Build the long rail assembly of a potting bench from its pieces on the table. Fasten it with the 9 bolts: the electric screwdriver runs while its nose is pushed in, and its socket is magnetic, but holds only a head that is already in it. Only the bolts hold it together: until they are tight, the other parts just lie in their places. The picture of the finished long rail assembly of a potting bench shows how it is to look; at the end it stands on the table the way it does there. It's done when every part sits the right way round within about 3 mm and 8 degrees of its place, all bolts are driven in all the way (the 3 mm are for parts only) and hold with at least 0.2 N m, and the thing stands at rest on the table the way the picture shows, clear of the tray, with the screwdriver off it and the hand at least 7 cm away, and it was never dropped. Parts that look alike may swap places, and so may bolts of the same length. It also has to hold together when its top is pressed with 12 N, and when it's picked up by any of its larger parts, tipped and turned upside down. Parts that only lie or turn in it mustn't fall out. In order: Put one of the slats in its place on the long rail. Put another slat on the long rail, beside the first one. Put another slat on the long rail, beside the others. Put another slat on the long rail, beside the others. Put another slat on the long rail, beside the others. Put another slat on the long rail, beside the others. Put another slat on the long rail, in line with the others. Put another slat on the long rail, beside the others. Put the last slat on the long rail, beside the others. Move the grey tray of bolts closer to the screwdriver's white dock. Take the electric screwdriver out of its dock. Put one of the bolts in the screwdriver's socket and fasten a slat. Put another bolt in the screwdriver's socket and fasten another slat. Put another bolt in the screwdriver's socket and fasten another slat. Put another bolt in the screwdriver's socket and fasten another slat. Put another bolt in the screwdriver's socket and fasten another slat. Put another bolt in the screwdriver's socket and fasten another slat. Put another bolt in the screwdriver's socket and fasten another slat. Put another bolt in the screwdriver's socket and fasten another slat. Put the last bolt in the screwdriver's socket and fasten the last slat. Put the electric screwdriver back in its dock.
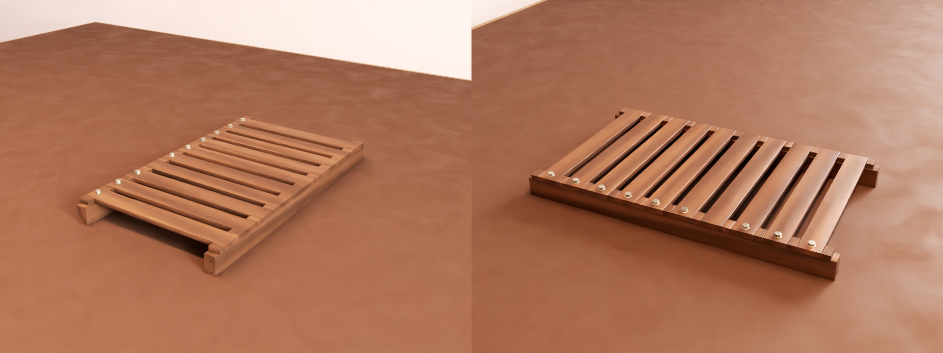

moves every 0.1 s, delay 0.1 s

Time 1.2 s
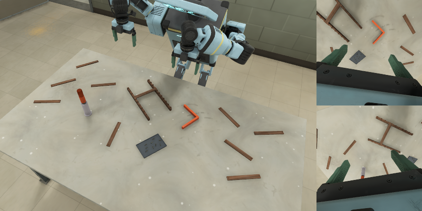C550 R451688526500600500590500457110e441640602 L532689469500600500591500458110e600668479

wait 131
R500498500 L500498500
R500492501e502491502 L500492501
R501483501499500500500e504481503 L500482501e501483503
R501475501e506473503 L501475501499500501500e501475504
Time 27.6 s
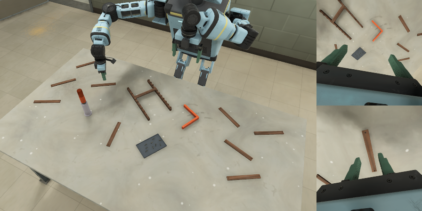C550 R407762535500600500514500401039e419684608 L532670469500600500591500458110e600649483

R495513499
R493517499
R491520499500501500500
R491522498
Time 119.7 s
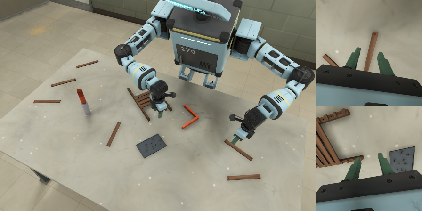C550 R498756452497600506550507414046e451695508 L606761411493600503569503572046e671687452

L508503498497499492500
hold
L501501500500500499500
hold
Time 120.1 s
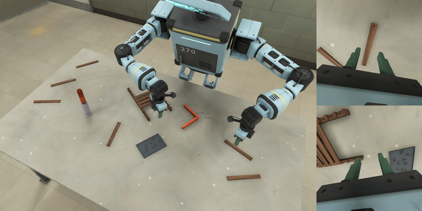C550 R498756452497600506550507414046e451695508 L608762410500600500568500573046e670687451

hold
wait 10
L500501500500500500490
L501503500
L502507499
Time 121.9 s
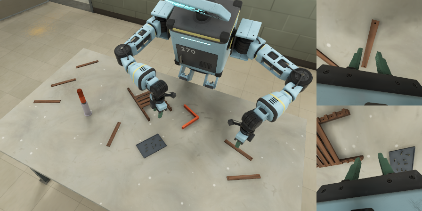C550 R498756452497600506550507414046e451695508 L610769408500600500569500572036e669690451

L504520496
L502518497
L501515498
L501512499e497501498
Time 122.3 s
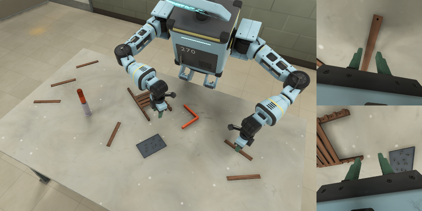C550 R498756452497600506550507414046e451695508 L611777407500600500569500572036e667693450

L501509500
L500505500
hold
hold
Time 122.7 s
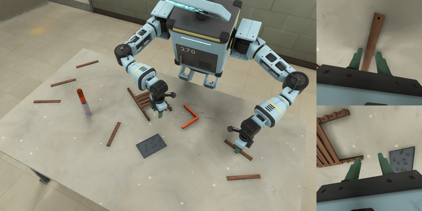C550 R498756452497600506550507414046e451695508 L611780407500600500569500572036e667693450

L500500500500500500464
hold
hold
hold
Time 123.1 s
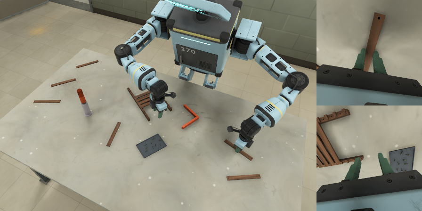C550 R498756452497600506550506414046e451695508 L611780407500600500569500572020e667693450

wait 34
R500500500500500500503
R501499500499501498500 L500497500
R503497499498501496496 L500493500
R506495499497502492500 L498486501
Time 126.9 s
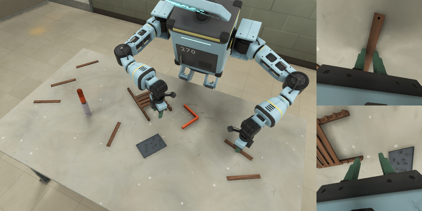C550 R499755451500600504550504413044e450696509 L611778407500600500569500572020e667692450

R509493498495504487500 L496479502500501502500
R511490497493506483500 L488476504502501506500
R513487496491507480500 L478477508505501510500
R514487496491506478500 L467479511508502515500
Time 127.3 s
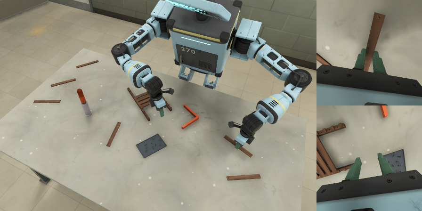C550 R504751450524597494541484410044e444699516 L606769409492600503570503572020e669690451

R514486496492506478500e487512522 L458480513509503521500
R515485496492506477500 L452483515510503524500
R515484496492506477500 L450484517511503525500
R514485496493506477500 L450484518511503526500
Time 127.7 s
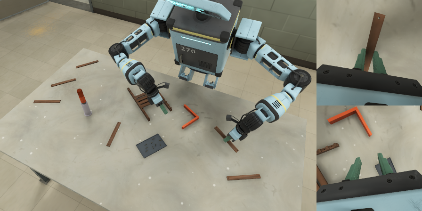C550 R510745449553582479524462411044e439706525 L586761415460590518570516570020e667692450

R514483496493505477500 L450481517510503526500
R514484497494505477500 L451481516510503526500e490513496
R513484497494505476500 L451481516510502527500
R512483497494504476500 L451482515509502527500
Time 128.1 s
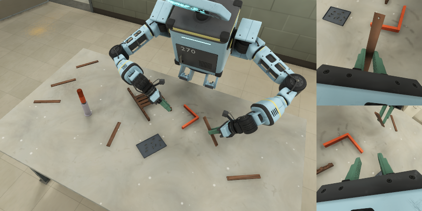C550 R516738447576557468501450414044e439715533 L564753422431564532563533570020e663698448

R512482498494503476500 L451482514509502526500
R513482498495503476500 L452482515509501526500
R512483498495503476500e513526511 L454481515509501526500
R511483498495502478500 L459482513508500524500
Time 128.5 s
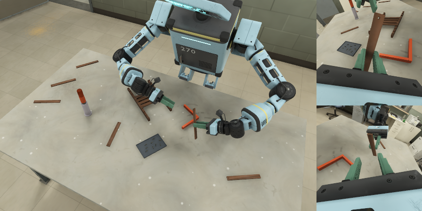C550 R521730446589524461478447418044e443726539 L544745429413528541549545574020e653711448

R509485498496502481500 L464484511507500522500
R507489499497501486500 L474488508506500517500e479522504
R504492499498501490500 L483492505504500511500
L491495503502500505500
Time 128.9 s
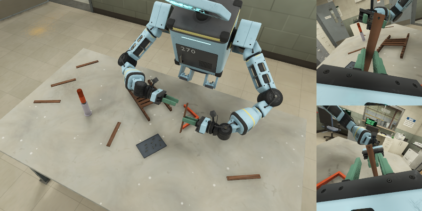C550 R524724446591502458465450421044e449734541 L531739432409502542537550578020e644721450

R501499500500500498500
R500499500
L500501500
hold
hold
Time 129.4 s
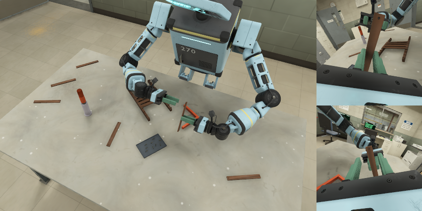C550 R524724446591500458464450421044e450735541 L531739433409501542537550578020e644722450

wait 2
R501500499500500500490
R502502498
R505503495
R508505492
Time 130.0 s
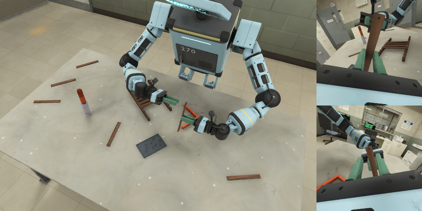C550 R525725445591500458464450421034e451736540 L531739433409501542537550578020e644722450

R510505490
R513506489
R514506489
R513504491
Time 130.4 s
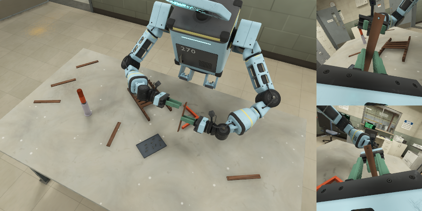C550 R530727441591500458464450421034e455737535 L531739433409501542537550578020e644722450

R511502494
R508501497
R505500498
hold
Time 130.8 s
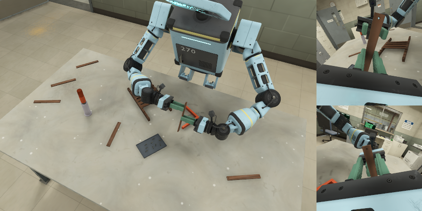C550 R534728438591500458464450421034e457737533 L531739433409501542537550578020e644722450

hold
hold
R500500500500500500466
hold
hold
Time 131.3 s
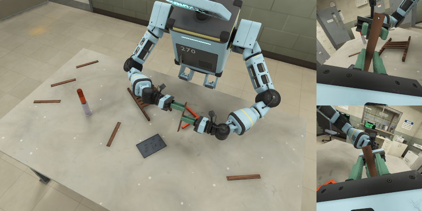C550 R535728438591500458464450421020e458737533 L531739433409501542537550578020e644722450

hold
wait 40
L500500500500500501516
hold
L500500500500500500500
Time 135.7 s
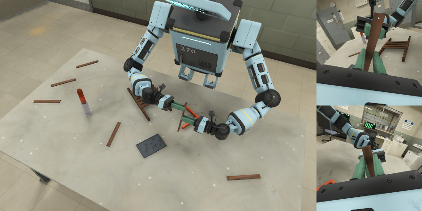C550 R535728438591500458464450421020e458737533 L531739433409500542537550578031e644722450

hold
hold
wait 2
L501500500
R498500500 L503500499500500500510
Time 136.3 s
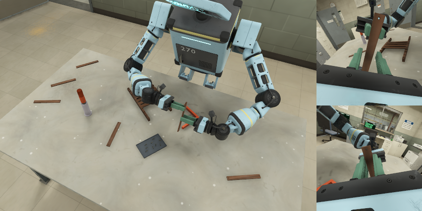C550 R535728438591500458464450421020e458737533 L531739433409500542537550578036e644722450

R495500501 L507500497
R492501504500500501500 L512500494500500499500
R490503509501499504500 L519501490500500496500
R488506513502498508500 L524503484501499492500
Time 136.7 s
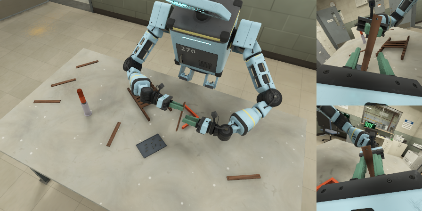C550 R531728440591503458465450421020e455736535 L536739430409503542538549578046e647720450

R487511518504497514500 L528506479502499487500
R487516522506496520500 L530509474503498482500
R486520526507495525500 L530512470503497477500
R486522529508494528500e470461501 L530514468503496474500
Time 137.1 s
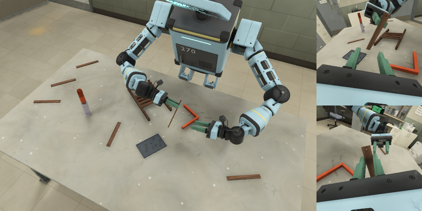C550 R526735449588531465484449416020e443726538 L549743419412525540546535582046e653711447

R486522530509494528500 L531514469503495473500
R485522530509493528500 L532513469503494473500e501472490
R485522530509492529500 L532513469502493474500
R484521529510492529500 L533513469501491474500
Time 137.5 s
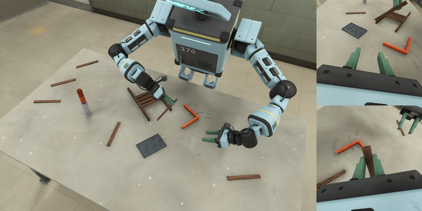C550 R519745462569569479513459410020e435712536 L563749406424556534548512587046e653700443

R483520529510492528500 L533512469501490474500
R483520530510492527500 L532512468500489474500
R483519531511491527500e504482482 L532512469499489475500
R483518531512491527500 L534512468498488475500
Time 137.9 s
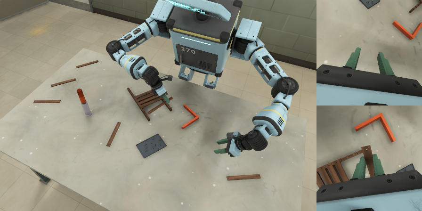C550 R511753475536593497536483408020e435704530 L577754392446581524534495594046e650693440

R484517529512491527500 L534511468497487476500
R486517528511491525500 L534511468496487476500
R488518523510492521500 L534510468494486477500
R491519517508494516500 L534509469494486478500
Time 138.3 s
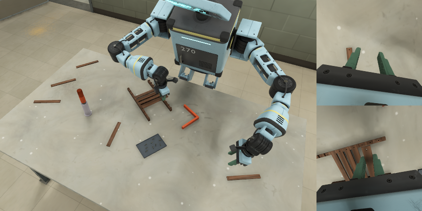C550 R504761487500599515548513413020e440701521 L593759378474596511511492599046e643688437

R494518511505497510500 L531508472494487480500
R497516506503498505500 L525507476494490484500
R499513502 L517505483495493489500
R500509501 L510504490497495492500
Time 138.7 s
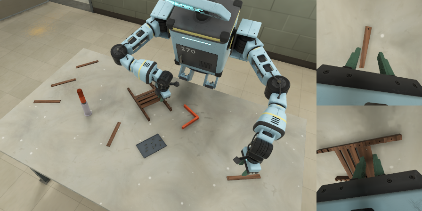C550 R502768490489597520549523416020e443704519 L604761368497600501494499600046e636688435

L504502495
hold
R501500500
L500501501
hold
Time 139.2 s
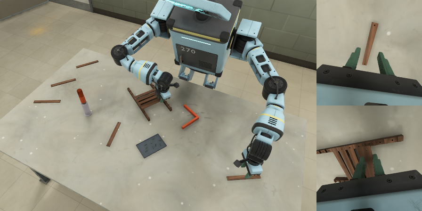C550 R502769490489597520549522416020e443704519 L605762367500600500492500600046e634688435

R500500500
hold
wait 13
R500502501501500501500
R501505501502500502500
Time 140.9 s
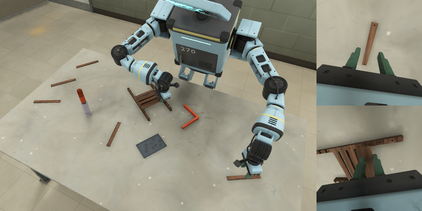C550 R502769490489597520549523416020e443704519 L605762367500600500492500600046e635688435

R502508501503500502500e506501493
R501510501504500502500 Le499496499
R500509500503500502500
R500506500
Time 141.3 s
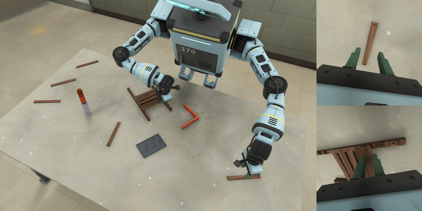C550 R503773490486596525548529417020e446706516 L605762367500600500492500600046e634687435

R501504500
R501502499 L500500500
R501501498
R501501498499500499500
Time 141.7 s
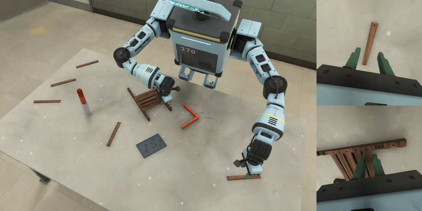C550 R503774490486596525548529417020e447706516 L605762367500600500492500600046e634687435

R501502499498500498500
R500502499497500498500
R500502500497500498500
hold
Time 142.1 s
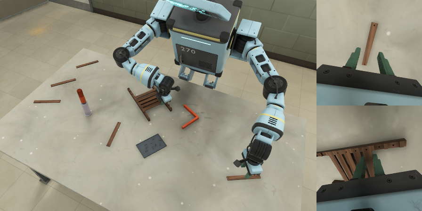C550 R503775490488597521549524416020e445707518 L605762367500600500492500600046e634687435

hold
R500501500500500499500
hold
hold
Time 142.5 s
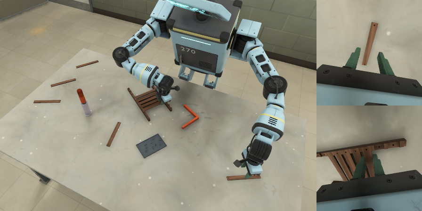C550 R503775490489597521549523416020e445707518 L605762367500600500492500600046e634687435

hold
R500501500500500500515
R500501500500500500507
hold
hold
